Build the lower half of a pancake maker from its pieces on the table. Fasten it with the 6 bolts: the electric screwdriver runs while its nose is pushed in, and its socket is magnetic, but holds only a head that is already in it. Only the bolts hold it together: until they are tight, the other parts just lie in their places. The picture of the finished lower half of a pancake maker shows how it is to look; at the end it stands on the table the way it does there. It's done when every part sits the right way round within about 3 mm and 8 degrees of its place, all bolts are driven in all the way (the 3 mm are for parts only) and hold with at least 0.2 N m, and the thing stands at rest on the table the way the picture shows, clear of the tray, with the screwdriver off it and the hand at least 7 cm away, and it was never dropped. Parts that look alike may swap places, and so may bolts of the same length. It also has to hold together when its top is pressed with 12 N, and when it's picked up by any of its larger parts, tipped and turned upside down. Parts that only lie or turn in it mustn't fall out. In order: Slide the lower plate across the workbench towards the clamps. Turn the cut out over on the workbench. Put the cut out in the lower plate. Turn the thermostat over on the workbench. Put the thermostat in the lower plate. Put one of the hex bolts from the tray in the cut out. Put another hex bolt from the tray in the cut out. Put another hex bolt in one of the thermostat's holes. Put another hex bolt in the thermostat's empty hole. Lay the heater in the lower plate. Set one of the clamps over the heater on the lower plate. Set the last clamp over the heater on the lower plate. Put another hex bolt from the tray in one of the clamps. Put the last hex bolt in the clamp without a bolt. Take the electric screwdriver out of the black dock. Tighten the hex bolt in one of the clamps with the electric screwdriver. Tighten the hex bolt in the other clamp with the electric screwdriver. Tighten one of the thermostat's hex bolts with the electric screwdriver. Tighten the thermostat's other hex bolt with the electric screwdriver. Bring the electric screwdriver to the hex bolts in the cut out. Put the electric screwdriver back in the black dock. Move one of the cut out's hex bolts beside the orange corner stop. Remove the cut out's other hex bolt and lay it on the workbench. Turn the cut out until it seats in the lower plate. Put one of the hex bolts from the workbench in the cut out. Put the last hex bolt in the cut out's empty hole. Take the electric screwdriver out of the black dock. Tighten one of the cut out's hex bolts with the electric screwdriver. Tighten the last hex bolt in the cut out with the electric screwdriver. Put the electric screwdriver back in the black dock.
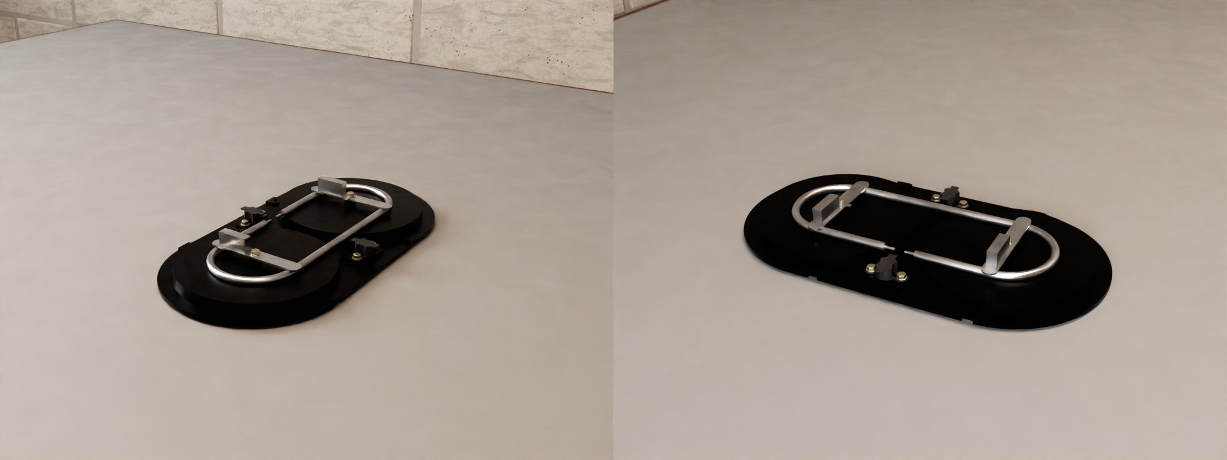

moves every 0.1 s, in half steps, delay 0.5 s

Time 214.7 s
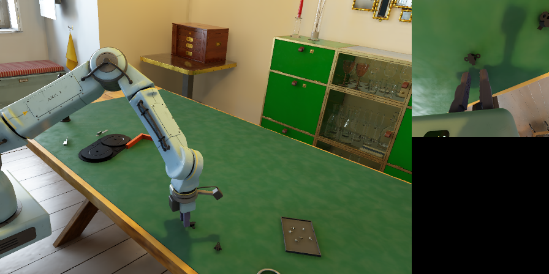C524 R499653436508600504541501409018e440554469

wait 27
R502500500
R508502503498498502500
R513502508497494506500
R517504510497492508500
R519504508495494508500
R517504508495494508500
R513506508497494506500
R506508503
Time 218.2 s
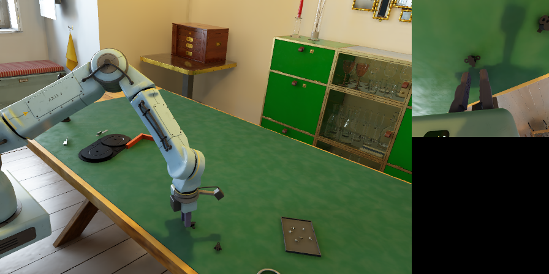C524 R500654436506600504542501409018e441555470

R502508502
R500508500
R500508500
R500506500
hold
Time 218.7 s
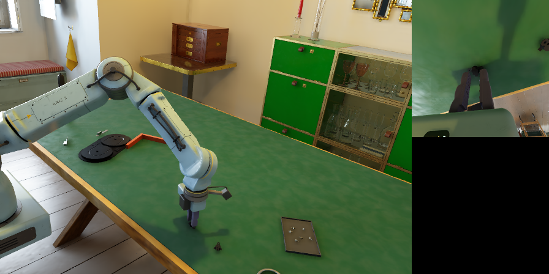C524 R504655438500600500548501412018e443560471

hold
hold
hold
hold
hold
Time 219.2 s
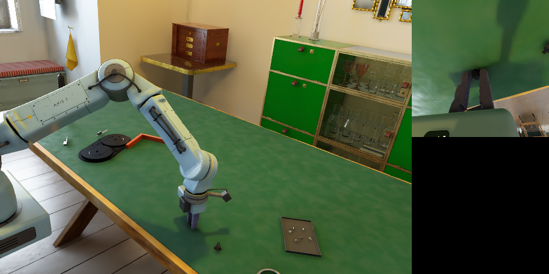C524 R504657438500600501548501412018e444561471

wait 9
R500500500500500500482
hold
hold
hold
hold
hold
hold
hold
hold
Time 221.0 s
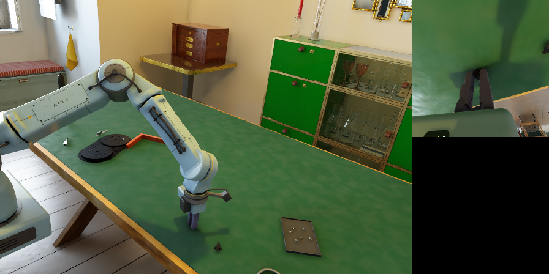C524 R504657438500600501548501412011e444562471

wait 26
R500498500
R500492500
R500482500
R500470500
R500462500
R500460500
R500464500
R500474500
R500488500
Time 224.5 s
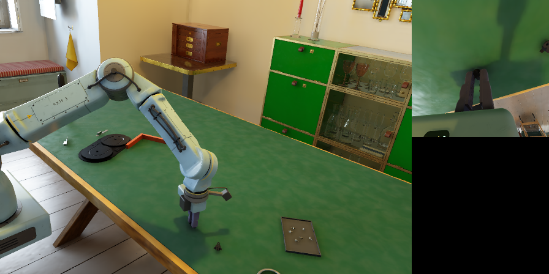C524 R504654438500600501548501412011e443559471

R500496500
hold
hold
hold
hold
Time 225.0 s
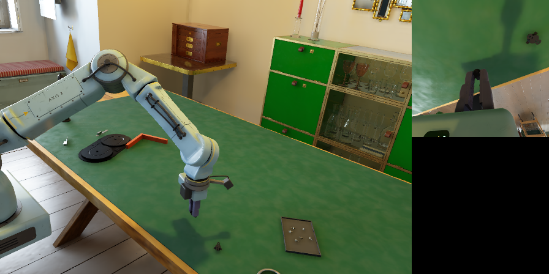C524 R504646438500600501548501412011e440555470

B500502500
B500509500
B500519500
B500529500
B500537500
B500544499
B500551499
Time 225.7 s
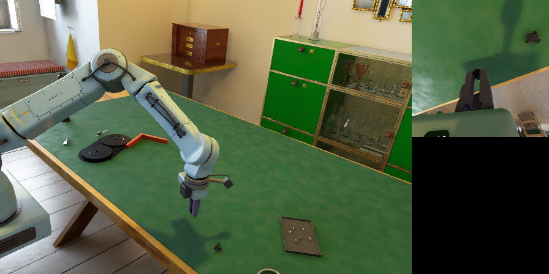C524 R504645439500600501548501412011e440555471

B500556499
B500560500
B500563500
B500565499
B500566499
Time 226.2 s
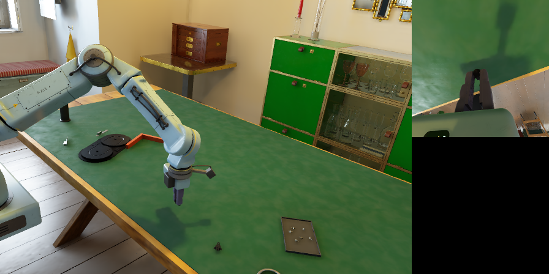C524 R490645451500600501547501412011e428555482

B499565499
B499562500
B500559500
B500555500
B500547499
